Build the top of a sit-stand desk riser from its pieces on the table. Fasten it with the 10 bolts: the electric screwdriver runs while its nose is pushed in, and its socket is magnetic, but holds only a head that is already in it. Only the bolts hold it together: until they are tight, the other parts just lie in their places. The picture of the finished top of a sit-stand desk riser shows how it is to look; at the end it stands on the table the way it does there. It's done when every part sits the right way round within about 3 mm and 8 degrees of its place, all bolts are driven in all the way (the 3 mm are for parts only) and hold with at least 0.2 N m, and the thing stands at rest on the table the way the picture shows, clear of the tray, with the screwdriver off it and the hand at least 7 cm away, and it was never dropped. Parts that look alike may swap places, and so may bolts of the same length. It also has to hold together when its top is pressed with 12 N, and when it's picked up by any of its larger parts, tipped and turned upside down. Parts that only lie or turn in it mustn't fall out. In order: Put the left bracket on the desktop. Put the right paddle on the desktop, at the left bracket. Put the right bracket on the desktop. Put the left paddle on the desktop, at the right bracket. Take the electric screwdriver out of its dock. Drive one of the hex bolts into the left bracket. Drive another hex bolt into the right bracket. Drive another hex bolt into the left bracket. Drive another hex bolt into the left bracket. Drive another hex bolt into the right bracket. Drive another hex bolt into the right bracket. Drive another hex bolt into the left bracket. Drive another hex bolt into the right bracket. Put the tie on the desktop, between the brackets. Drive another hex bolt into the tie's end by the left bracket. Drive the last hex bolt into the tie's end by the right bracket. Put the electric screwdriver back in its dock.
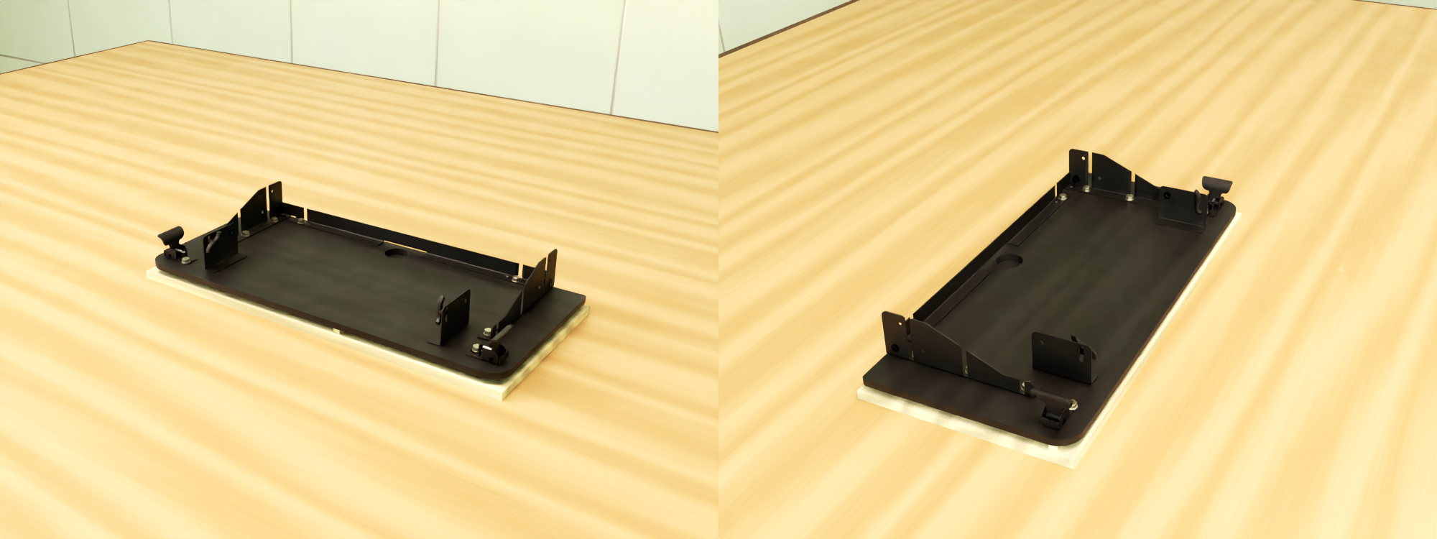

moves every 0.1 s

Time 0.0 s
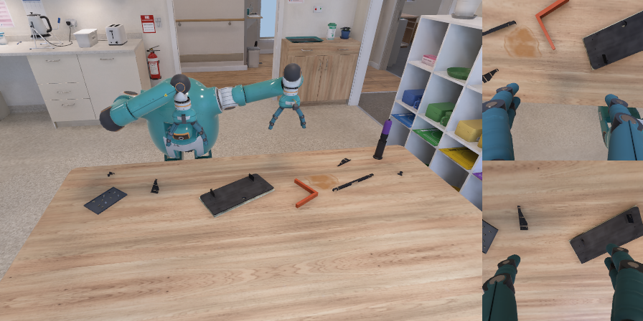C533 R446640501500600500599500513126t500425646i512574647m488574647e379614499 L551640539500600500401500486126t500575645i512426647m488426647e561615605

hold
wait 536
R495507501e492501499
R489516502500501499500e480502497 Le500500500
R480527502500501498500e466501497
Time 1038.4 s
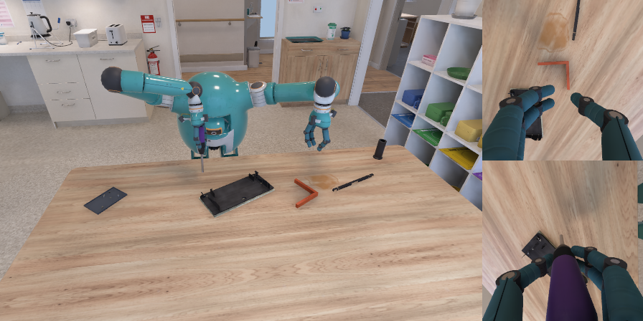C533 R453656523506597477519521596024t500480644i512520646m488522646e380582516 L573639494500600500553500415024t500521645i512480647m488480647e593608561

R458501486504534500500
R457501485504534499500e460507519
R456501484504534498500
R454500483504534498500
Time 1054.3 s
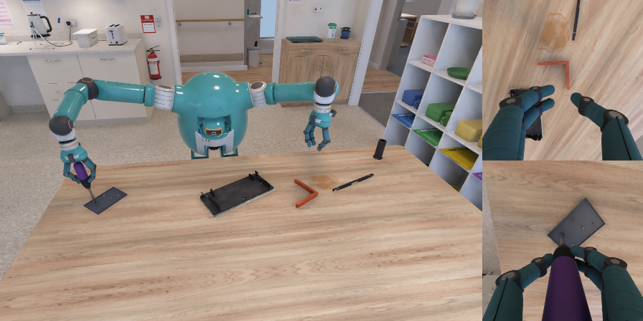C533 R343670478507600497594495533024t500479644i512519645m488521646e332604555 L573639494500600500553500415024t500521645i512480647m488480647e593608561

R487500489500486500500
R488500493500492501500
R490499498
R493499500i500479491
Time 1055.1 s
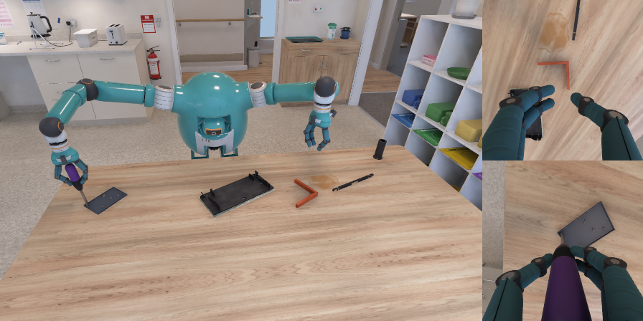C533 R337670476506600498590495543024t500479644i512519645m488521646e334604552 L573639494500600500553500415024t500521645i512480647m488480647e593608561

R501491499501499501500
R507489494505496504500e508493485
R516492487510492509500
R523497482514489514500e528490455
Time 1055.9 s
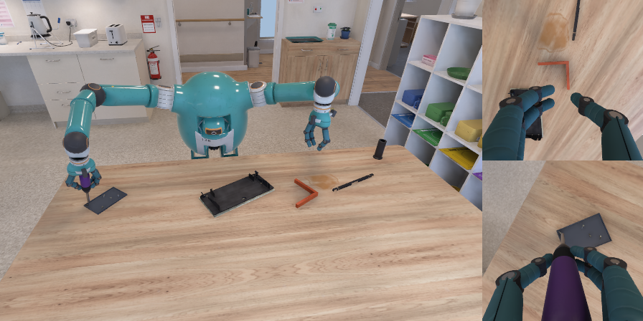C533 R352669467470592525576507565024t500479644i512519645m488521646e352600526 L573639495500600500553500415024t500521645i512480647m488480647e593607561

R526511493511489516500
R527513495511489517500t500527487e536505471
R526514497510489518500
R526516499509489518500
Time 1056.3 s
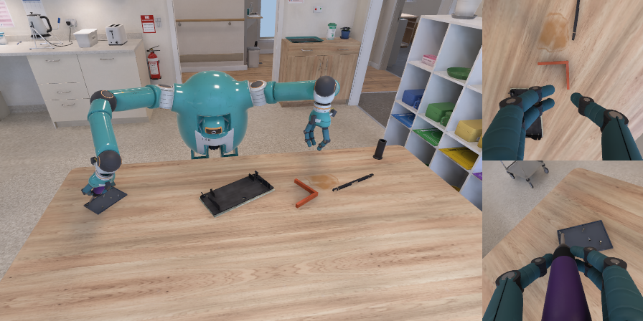C533 R362674465443576532562514578024t500479644i512519645m488521646e367603513 L573639494500600500553500415024t500521645i512480647m488480647e593607562

R524519501508488517500
R523518503507489517500
R521518505506489518500e535515484
R519518506505490516500i500479492 Le500503499
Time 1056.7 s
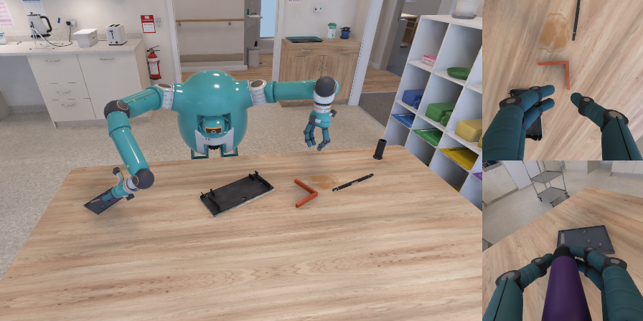C533 R372682467421555527543519588024t500479644i512519645m488521646e382610505 L573638494500600500553500415024t500521645i512480647m488480647e593606562

R516516505504492513500e527515490
R510515505503495510500
R506507501500497506500
R502509503501498503500
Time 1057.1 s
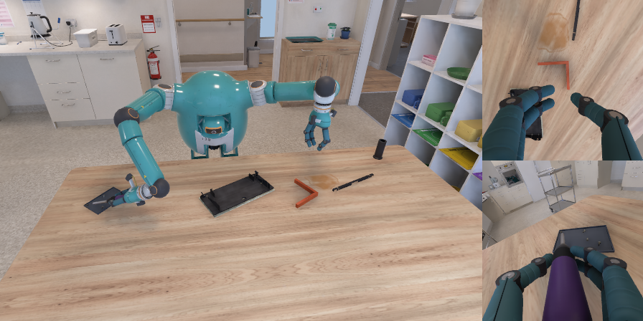C533 R375688468413543522534521592024t500479644i512519645m488521646e391616502 L573639494500600500553500415024t500521645i512480647m488480647e593607561

hold
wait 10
R500500500i500480492
hold
hold
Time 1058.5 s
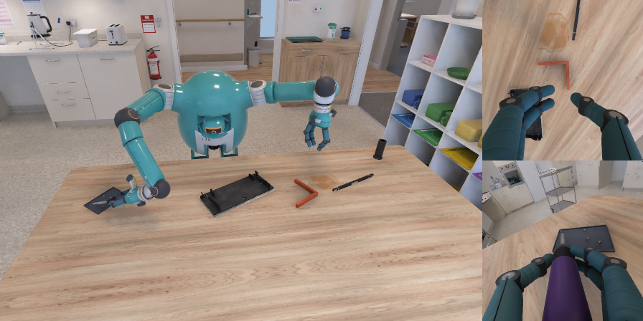C533 R375688468412543522533521592024t500479644i512519645m488521646e391617502 L573639494500600500553500415024t500521645i512480647m488480647e593607561

hold
hold
hold
hold
hold
hold
hold
hold
Rt500528487
hold
hold
hold
hold
hold
hold
hold
hold
Rt500528486
hold
hold
hold
hold
hold
hold
hold
hold
hold
hold
hold
hold
hold
hold
hold
hold
hold
Ri500480493
hold
hold
hold
Ri500480492
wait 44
Ri500481493
hold
hold
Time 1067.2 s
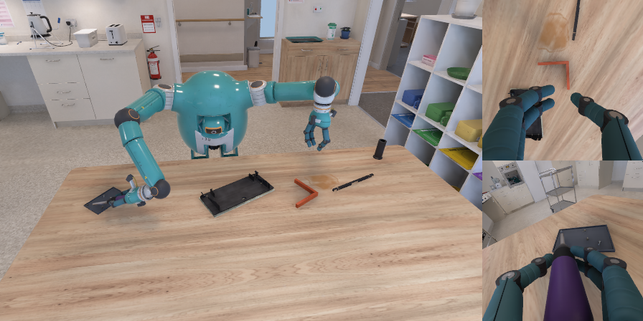C533 R375688468412543522533521592024t500480644i512519645m488521646e391617502 L573639494500600500553500415024t500521645i512480647m488480647e593607561

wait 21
Rt500528486
hold
R500499500
R498494499499501497500
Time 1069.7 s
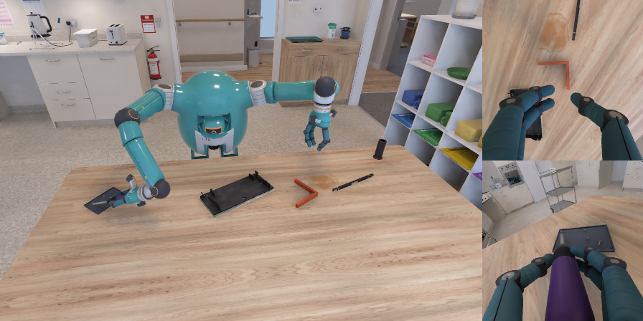C533 R375688468413543522534521592024t500480644i512520646m488522646e391617502 L573639494500600500553500415024t500521645i512480647m488480647e593607561

R495487498498503493500
R489482497497505488500
R484479497495506484500
R482478497494507482500
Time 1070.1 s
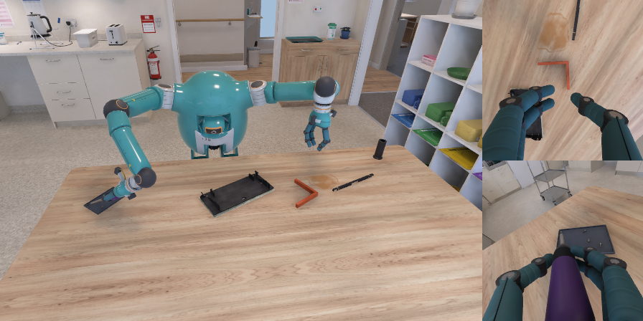C533 R370681467425561525544519588024t500480644i512520646m488522646e381609505 L573639494500600500553500415024t500521645i512480647m488480647e593607561

R481480497493508482500
R480482499493508482500
R479481500492508482500
R478483502492507483500
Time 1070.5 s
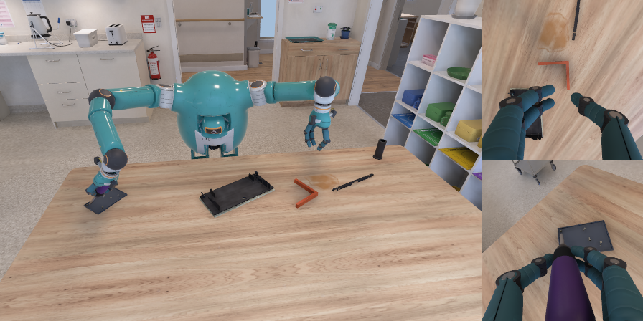C533 R362674466447581525559514580024t500480644i512520646m488522646e365602514 L573639494500600500553500415024t500521645i512480647m488480647e593607562

R477484504491507483500
R476486506491508483500e467491531
R476487506490508483500
R476489508489508484500
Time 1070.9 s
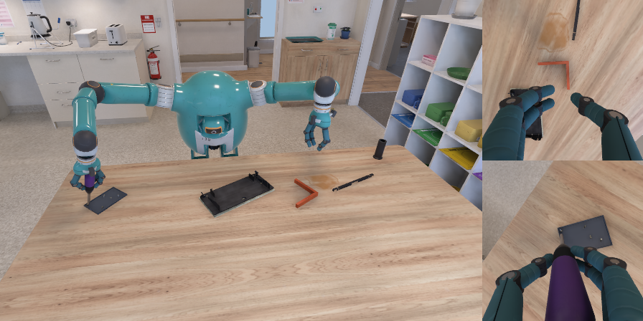C533 R352668469472594517570508571024t500480644i512520646m488522646e351599527 L573639494500600500553500415024t500521645i512480647m488480647e593607562

R476490510489507484500
R476492512489507484500
R476495513488508484500
R479497512489507486500
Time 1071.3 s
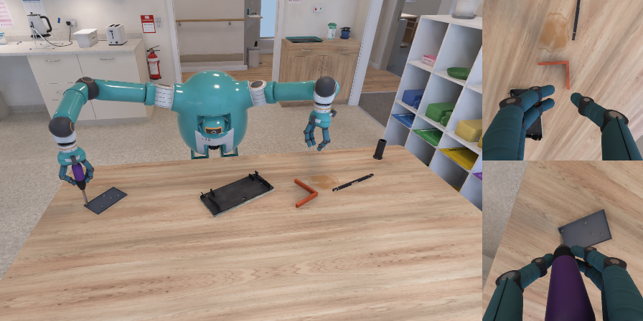C533 R342666473496600502579502561024t500480644i512520646m488522646e338600544 L573639494500600500553500415024t500521645i512480647m488480647e593607562

R483499510491505489500
R489501507494503493500
R494502505497502496500
R498501502499501498500
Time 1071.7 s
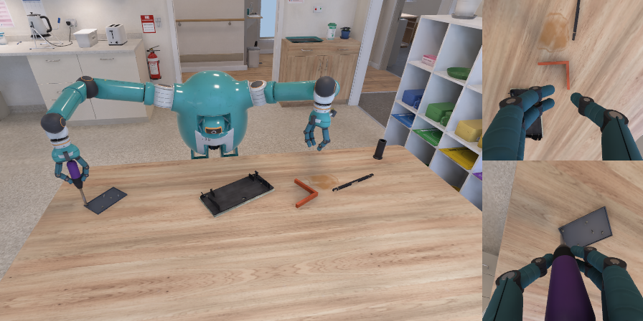C533 R338667476506600494582499558024t500480644i512520646m488522646e333602554 L573639494500600500553500415024t500521645i512480647m488480647e593607562

R499500501
hold
hold
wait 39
Rt500528485
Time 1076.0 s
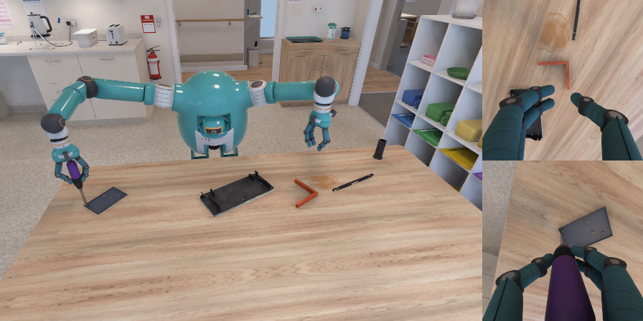C533 R338667476506600494582498558024t500480644i512520646m488522646e333602554 L573639494500600500553500415024t500521645i512480647m488480647e593607561

hold
hold
Rt500528486
Ri500480492
hold
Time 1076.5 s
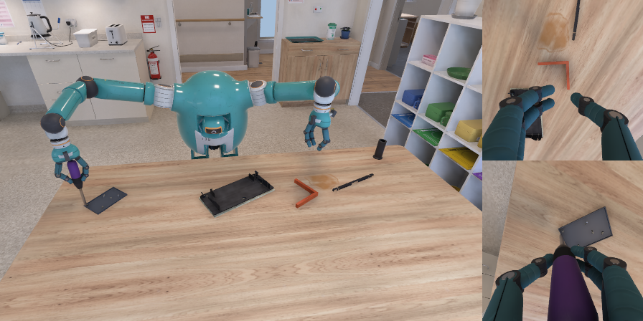C533 R338667476506600494582498558024t500480644i512520646m488522646e333602554 L573639494500600500553500415024t500521645i512480647m488480647e593607561

hold
hold
hold
hold
hold
hold
hold
hold
hold
Rt500527486
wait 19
Ri500479492
hold
hold
hold
hold
hold
hold
hold
Rt500527487
hold
hold
hold
hold
hold
hold
hold
hold
hold
hold
hold
hold
hold
hold
hold
hold
R499500501501500499500
R499501503503500499500
R498503503503500499500
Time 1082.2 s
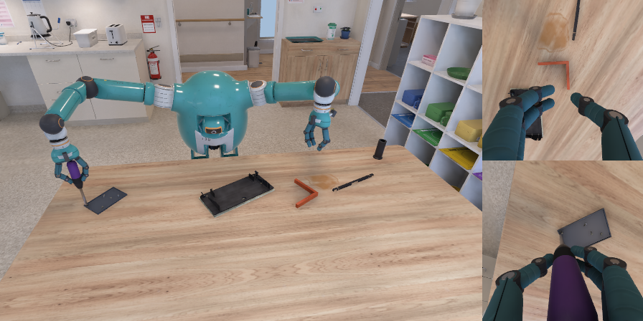C533 R338668477507600497582496558024t500480644i512520646m488522646e333602553 L573639494500600500553500415024t500521645i512480647m488480647e593607561

R499504503503500499500
R499503502
R500502501
R500502500
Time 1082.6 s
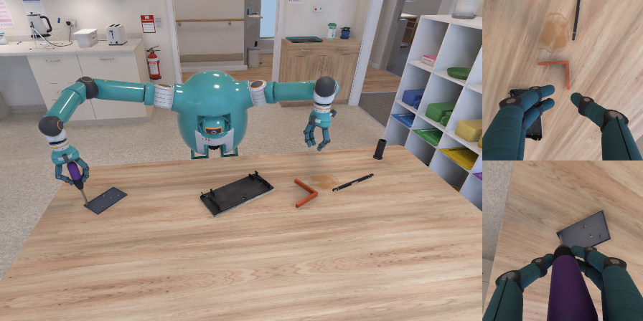C533 R337670477508600499582494558024t500480644i512520646m488522646e333602552 L573639494500600500553500415024t500521645i512480647m488480647e593607561

hold
R500500500
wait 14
R500500500
R501500500
R502500499
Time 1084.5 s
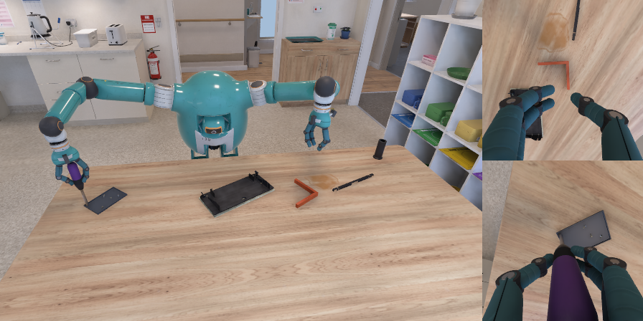C533 R337670477508600499582494557024t500480644i512520646m488522646e334602552 L573639495500600500553500415024t500521645i512480647m488480647e593607561

R504500497
R506500496
R505500496
R501499496m500475489
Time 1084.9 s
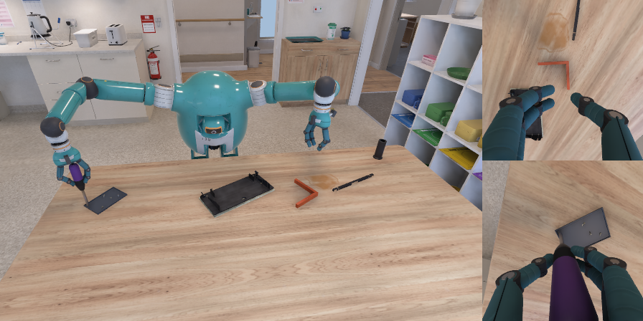C533 R339670476508600499582495558024t500480644i512520646m488522646e334602551 L573639494500600500553500415024t500521645i512480647m488480647e593607561

R497499498
R495500500
R494499501
R496499501
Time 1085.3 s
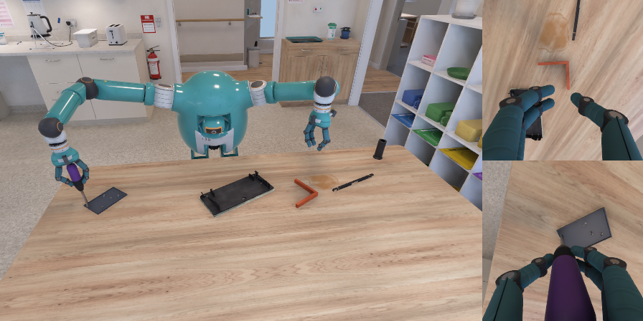C533 R338670476508600499582494558024t500480644i512520646m488522646e334602550 L573639495500600500553500415024t500521645i512480647m488480647e593607561

R498497501
R500494500500500501500
R509491498501496506500
R520490496503492513500
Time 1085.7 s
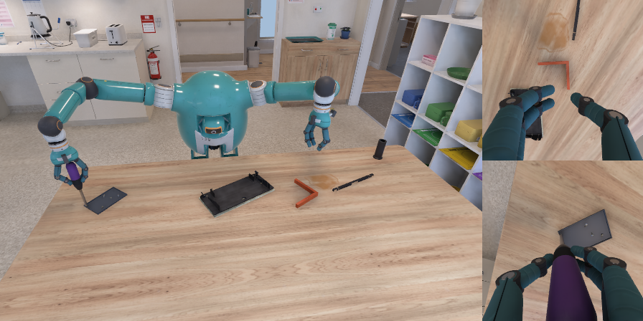C533 R338668476505600500581497559024t500480644i512520646m488522646e335602550 L573639494500600500553500415024t500521645i512480647m488480647e593607561

R528493494505489518500
R530499493507488520500e518491471
R530503493508488520500i500479491
R529505494509488519500
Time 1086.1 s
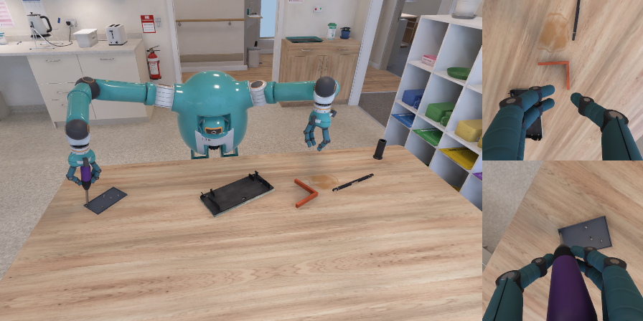C533 R350667473476597507568512572024t500480644i512520646m488522646e341599539 L573639494500600500553500415024t500521645i512480647m488480647e593607561

R528509495510489519500
R526512494510489519500
R526514494511489518500
R525515494512490518500
